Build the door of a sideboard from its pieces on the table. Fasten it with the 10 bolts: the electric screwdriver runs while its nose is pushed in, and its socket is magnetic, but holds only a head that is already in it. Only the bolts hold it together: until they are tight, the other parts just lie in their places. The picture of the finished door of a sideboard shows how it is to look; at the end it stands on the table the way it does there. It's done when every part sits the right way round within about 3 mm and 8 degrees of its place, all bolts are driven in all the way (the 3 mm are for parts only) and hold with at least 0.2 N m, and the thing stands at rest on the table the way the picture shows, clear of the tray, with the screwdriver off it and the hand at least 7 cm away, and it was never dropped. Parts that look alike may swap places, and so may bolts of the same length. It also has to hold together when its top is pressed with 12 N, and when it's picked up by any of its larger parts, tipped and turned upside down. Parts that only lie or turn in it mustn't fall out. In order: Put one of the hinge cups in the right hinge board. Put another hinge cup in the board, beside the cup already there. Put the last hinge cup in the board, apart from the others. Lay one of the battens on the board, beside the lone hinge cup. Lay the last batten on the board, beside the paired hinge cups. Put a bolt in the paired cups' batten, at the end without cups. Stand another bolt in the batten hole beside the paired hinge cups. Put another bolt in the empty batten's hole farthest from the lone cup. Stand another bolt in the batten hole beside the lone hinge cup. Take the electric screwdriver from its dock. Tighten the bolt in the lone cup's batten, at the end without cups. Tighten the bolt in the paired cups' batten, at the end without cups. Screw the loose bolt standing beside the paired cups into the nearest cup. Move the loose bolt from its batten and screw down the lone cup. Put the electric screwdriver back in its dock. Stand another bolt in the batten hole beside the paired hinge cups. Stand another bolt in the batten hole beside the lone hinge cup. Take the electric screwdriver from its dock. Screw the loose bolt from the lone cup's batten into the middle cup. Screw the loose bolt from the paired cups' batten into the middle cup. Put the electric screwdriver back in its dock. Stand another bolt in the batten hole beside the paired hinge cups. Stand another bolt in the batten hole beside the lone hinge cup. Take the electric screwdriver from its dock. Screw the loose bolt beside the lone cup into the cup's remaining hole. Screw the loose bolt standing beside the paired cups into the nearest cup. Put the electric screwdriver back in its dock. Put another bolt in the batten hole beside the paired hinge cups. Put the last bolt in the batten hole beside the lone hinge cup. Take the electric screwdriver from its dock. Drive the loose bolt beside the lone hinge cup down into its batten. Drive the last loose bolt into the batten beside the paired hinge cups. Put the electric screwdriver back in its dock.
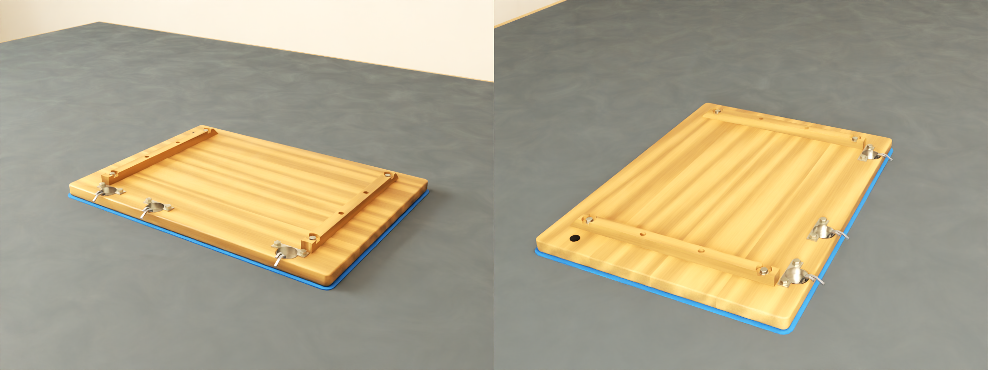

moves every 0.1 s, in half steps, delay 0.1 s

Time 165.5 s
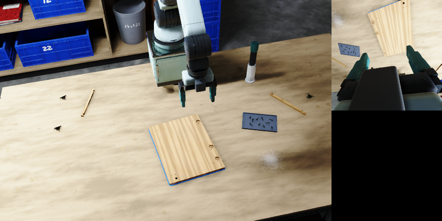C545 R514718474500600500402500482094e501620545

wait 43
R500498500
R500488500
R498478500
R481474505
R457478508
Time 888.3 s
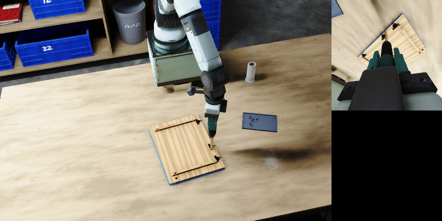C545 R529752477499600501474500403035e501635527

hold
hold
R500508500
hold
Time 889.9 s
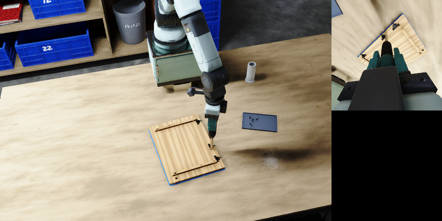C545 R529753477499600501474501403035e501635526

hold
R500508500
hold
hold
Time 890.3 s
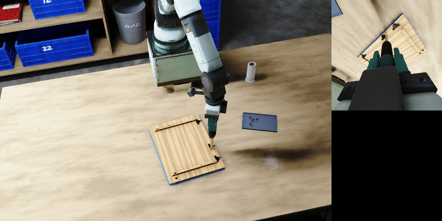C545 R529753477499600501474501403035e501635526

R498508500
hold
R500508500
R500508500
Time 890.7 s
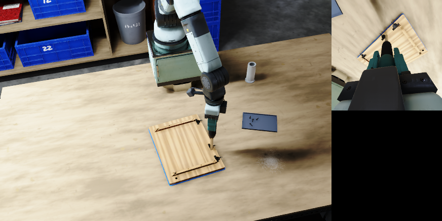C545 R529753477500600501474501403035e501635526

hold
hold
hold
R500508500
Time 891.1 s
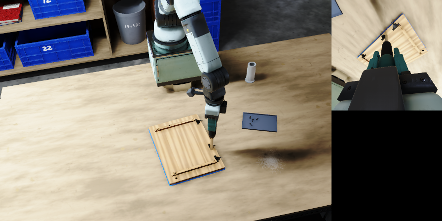C545 R529753477499600501474501403035e501636526

hold
hold
hold
hold
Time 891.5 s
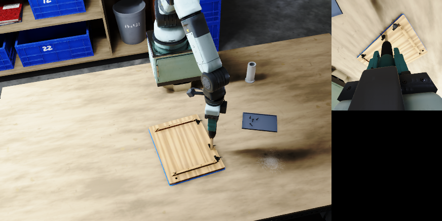C545 R529753477499600501475501403035e501636526

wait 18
R500506500
R500500500
R500494498
R500492498
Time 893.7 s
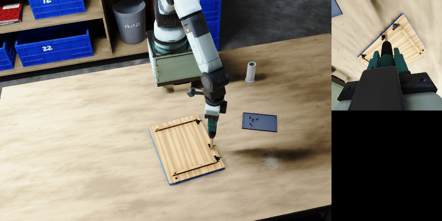C545 R529753477499600501474501403035e501635526

R500490500
R500486500
R501480498
R502476500
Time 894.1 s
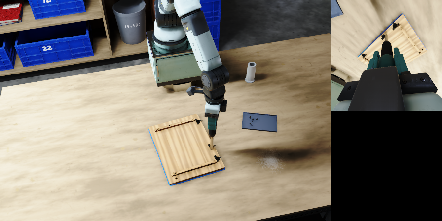C545 R529751477500600500474500403035e501634528

R505466505
R509454514
R519444528
R533438546
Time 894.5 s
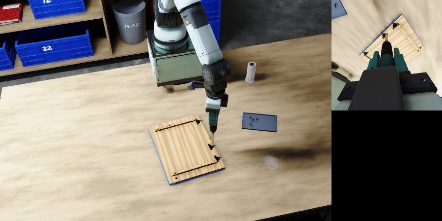C545 R530745478500600500474500403035e500631531

R545438559
R554440572
R556448579
R557454585
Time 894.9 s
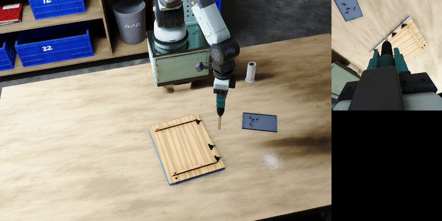C545 R539732490500600500474500403035e503622542

R555462586
R555466584
R553470584
R552472589
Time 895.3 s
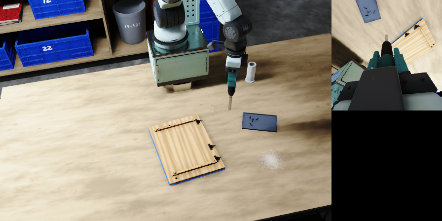C545 R550724508499600500474500403035e506615555

R551476593
R548478591
R549478593
R548480598
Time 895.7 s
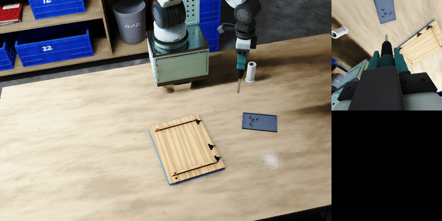C545 R561719527499600500474500403035e508612565

R548486598
R547490602
R547492602
R544496601
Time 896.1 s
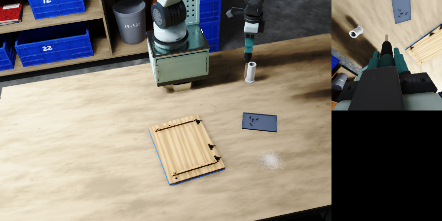C545 R571716548499600500474500403035e510610573

R542500601
R540504600500498498500
R536506590
R529512581
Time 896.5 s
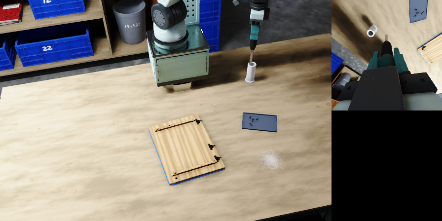C545 R580716569500600499475499403035e514610577

R522518567502500500500
R516524550
R512524534
R506522517
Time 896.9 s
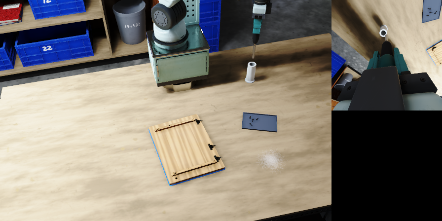C545 R585720583500600500475500403035e520612578

R501514506
hold
R500500500
hold
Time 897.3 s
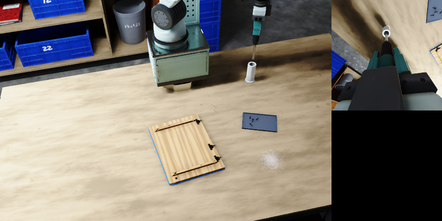C545 R586723586500600500475500403035e523613577

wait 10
R500502500
R500510500
R500522500
R500536500
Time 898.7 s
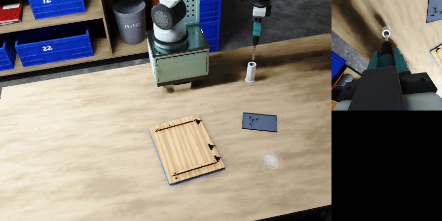C545 R586724585500600500475500403035e524613577

R498550499
R500562498
R502568500
R500564502
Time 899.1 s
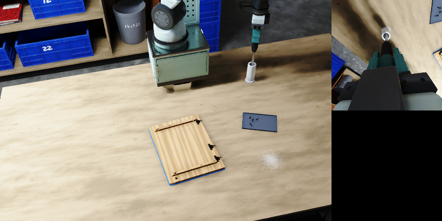C545 R586735585500600500475500403035e531617575

R499556502
R499544502
R498532500
R500520498
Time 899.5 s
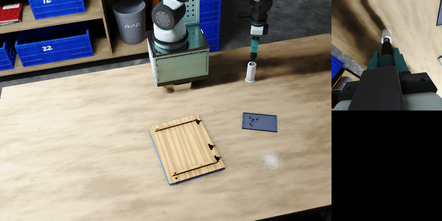C545 R586747586500600500475500403035e540622573

R500510498
hold
hold
hold
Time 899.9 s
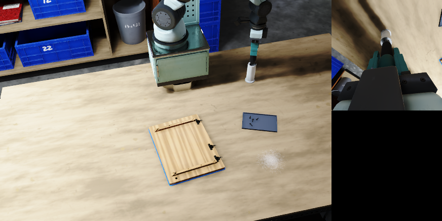C545 R586750585500600500475500403035e542624573

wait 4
R499500502
R499502502
R500506502
R500508500
R500510500
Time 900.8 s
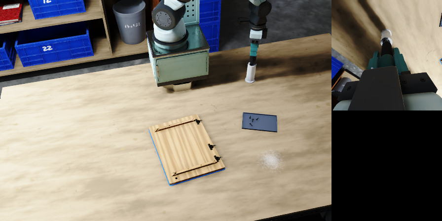C545 R586752586500600500475500403035e543624574

R500510500
R500508500
R500506500
R500506500
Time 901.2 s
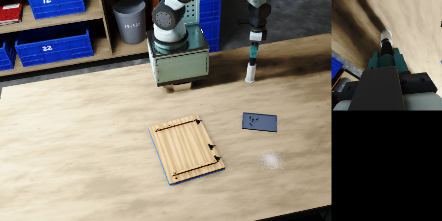C545 R586754585500600500475500403035e544626574

R500504500
hold
hold
hold
R500502498
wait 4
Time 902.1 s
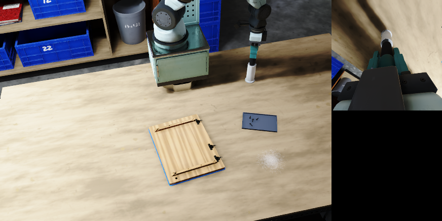C545 R586754586500600500475500403035e545626573

hold
hold
Re503498522
R500502500498500500527
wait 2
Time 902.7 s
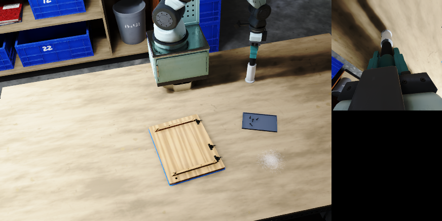C545 R586754586500600500475500403036e545626576

R500502500
hold
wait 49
R500498500
R500492498
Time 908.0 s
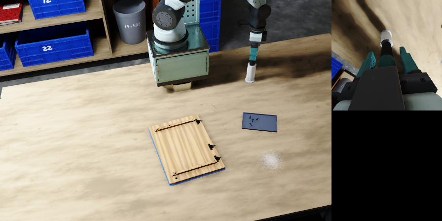C545 R586755585500600499475499403062e546626576

R501482498
R500468498
R500456498
R498446500
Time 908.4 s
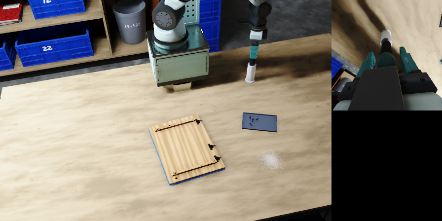C545 R586751585500600499475499403062e543624576

R500438500
R500434500
R501436498
R501436487500494500500
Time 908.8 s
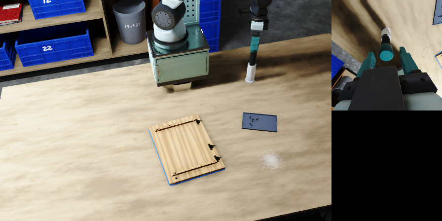C545 R586738585500600499475499403062e533618577

R499442471500484500460
R501472444502466500460
R502508419502452500460
R501538409501448498464
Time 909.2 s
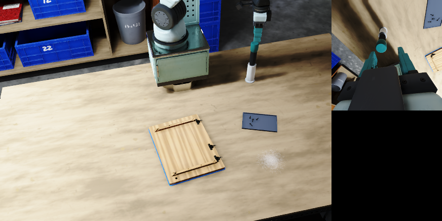C545 R586728576501600500492500400040e525615573

R502550413501452498500
R502558419501456498500
R501564426501458498500
R498570431500458498500
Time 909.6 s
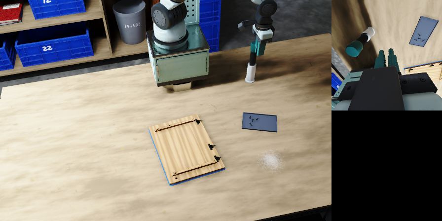C545 R586739559502600503527502404011e530622558

R498574431499460496500
R500576430501462496500
R500576432501464496500
R500578432499464496500
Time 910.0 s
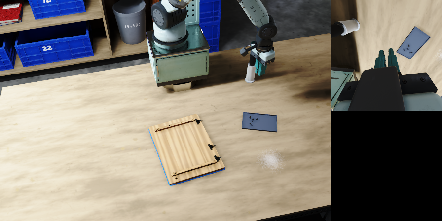C545 R586754544503600504553502415011e534634543

R501580436500464498500
R505576441500468498500
R506572445499470496500
R504564454499476496500
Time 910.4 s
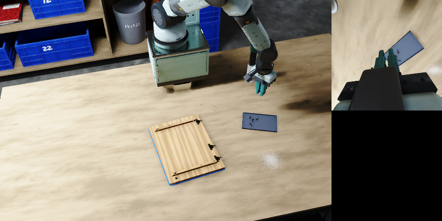C545 R586769532503600505571502429011e536645533

R499558461500484498500
R499550471
R499540480498496500500
R500528490
